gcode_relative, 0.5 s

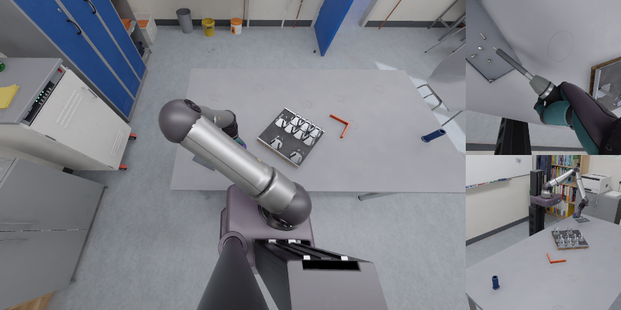R 317 148 90, -84 -11 -53, 53 -28 -80, 0, tips 35 64 103, 20 37 69, 5 35 69, -9 31 64, -22 30 62. Base. Camera 2 157 849, 41 0 -91, 1 -100 0

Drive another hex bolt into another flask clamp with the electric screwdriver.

G91 G1 X58.8 Y-88.5 Z24.3 A-4.0 B0.0 C17.7 S0.0
M100 (index) 0.9 -0.1 -1.0
